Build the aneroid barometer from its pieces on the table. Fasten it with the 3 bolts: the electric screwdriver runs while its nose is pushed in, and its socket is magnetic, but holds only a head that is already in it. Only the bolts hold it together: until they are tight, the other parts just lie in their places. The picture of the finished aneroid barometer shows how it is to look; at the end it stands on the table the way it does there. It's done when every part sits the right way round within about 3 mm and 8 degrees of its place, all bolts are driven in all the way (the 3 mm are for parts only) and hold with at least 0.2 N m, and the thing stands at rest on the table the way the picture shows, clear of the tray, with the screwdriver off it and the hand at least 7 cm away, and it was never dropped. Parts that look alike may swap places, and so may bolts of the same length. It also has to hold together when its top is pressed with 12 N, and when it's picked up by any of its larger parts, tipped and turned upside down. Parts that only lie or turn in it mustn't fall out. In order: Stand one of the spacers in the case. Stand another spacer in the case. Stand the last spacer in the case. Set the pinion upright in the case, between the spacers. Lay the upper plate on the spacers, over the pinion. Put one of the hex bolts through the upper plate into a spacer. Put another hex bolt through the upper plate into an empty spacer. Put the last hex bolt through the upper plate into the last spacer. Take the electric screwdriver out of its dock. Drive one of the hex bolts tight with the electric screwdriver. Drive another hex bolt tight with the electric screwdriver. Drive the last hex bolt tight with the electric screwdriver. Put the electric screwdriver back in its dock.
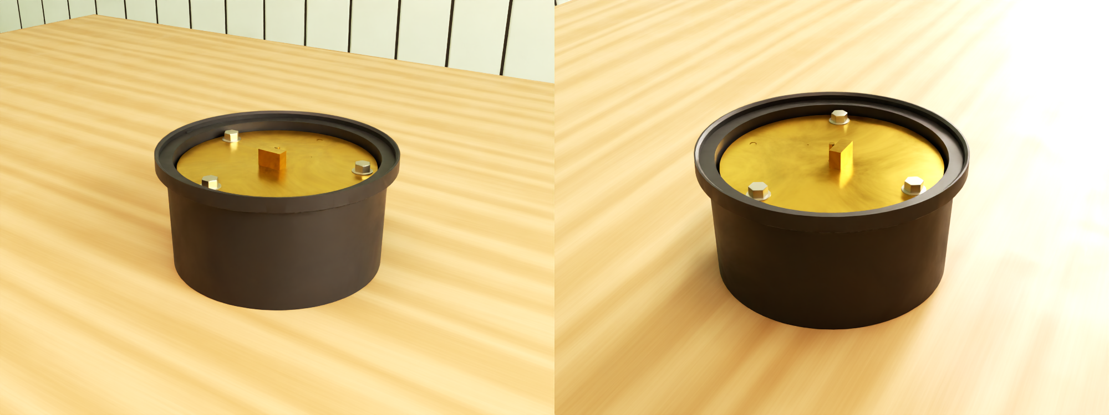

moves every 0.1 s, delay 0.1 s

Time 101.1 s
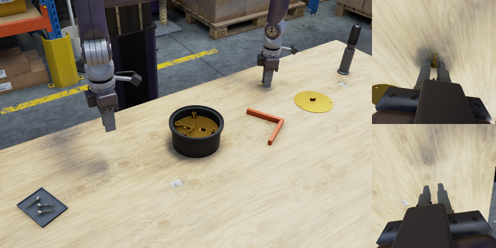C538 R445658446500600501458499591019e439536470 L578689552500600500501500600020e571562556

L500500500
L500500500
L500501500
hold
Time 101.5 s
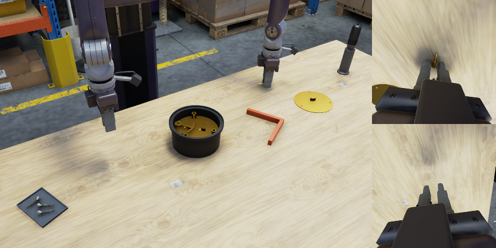C538 R445658446500600501458499591019e439536470 L579690552501600500501500600020e571563556

L499501501
hold
L499499501
hold
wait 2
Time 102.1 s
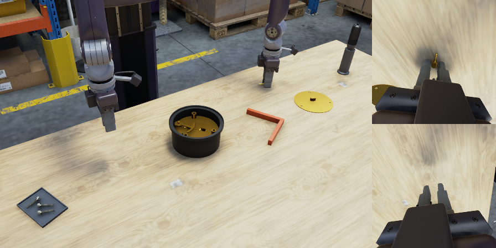C538 R445658446500600501458499591019e439536470 L579690552500600500501500600020e571563556

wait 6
L500499500500500500480
L499499500
hold
hold
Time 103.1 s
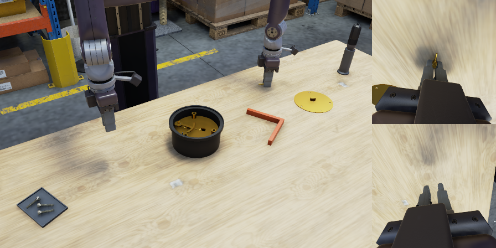C538 R445658446500600501458499591019e439536470 L579690552500600500501500600009e571563556

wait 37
R500499502500499500495 L500497501
R502499503501498499500 L500494502
R506498506503495498500 L499489501e496491502
R511496509505491497500 L497484500
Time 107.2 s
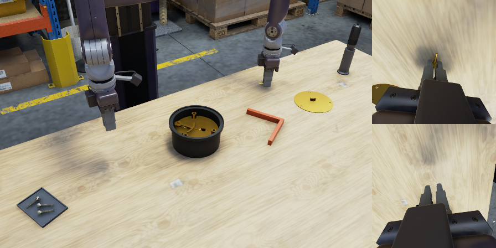C538 R446658446500600502456498590014e439535470 L579689552500600500501500600009e571562556

R514494512506488496500 L493481496500499503500e492483498
R517494515507486496500 L487481491501497506500
R518494515508485495500 L482481485501496508500e486486491
R518494515509484495500 L476484482502495510500
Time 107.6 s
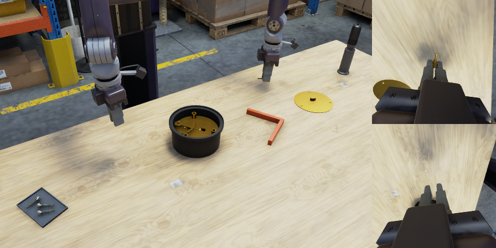C538 R452656451504599510443494582014e441534470 L576682550497600501499499600009e568556555

R518493514509484494500 L474487480502494511500
R518492515508485494500 L474488480502494512500
R518494516506485493500 L474488479502494512500
R518494515505485491500 L474487478502494511500
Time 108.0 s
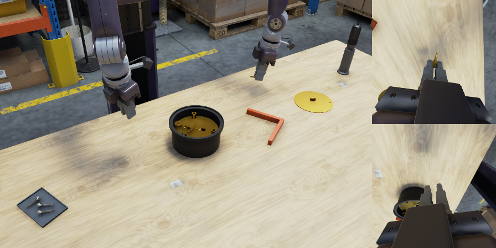C538 R459654456507597524425490566014e445535471 L566676543483599503492496600009e563552550

R518495515505485490500 L473487477501494510500
R519495515505485490500 L472488477500494510500
R520495516504485490500 L472489477500493510500
R520493515504486489500 L473490478500493510500
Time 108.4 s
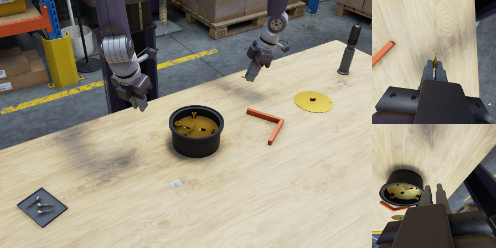C538 R467652462513594532412496547014e448535472 L555672533469595503485492598009e559550544

R520492514503486489500 L474489479499493509500
R519493513501486488500 L474488478498494509500
R518493514500487487500 L473487477498493508500
R518494514499488486500 L473486477497493507500
